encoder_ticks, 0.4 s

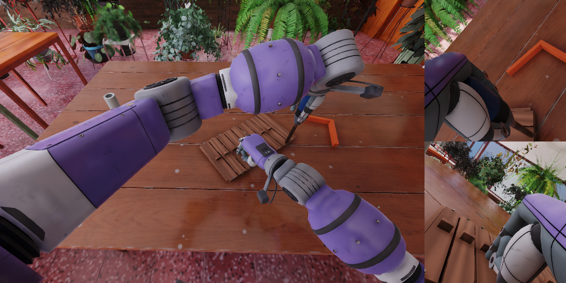R joints 59 34 -55 109 19 -28 24, 521 32 27, 39 38 -84, 59 59 54, 0, tips 21 44 81, 18 47 124, 6 44 74, -10 40 66. L joints 105 -1 -69 72 36 -84 55, 616 -118 149, 0 2 -100, -99 16 0, 27, tips 15 -26 124, 21 -68 125, 5 -67 124, -12 -64 122. Torso joints 359. Base. Head 17 50. Camera 180 23 474, 61 19 -77, 29 -96 0
2714,2429,1420,3285,2260,1728,2319,0,21,44,81,18,47,124,6,44,74,-10,40,66,3247,2037,1258,2866,2463,1093,2676,27,15,-26,124,21,-68,125,5,-67,124,-12,-64,122,359,0,0,2048,2242,2618

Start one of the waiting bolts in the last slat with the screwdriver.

2714,2429,1420,3285,2260,1728,2319,0,21,44,81,17,48,125,6,44,74,-10,41,66,3245,2036,1258,2864,2461,1095,2676,12,19,-59,111,20,-46,117,5,-58,120,-12,-64,122,359,0,0,2048,2242,2618
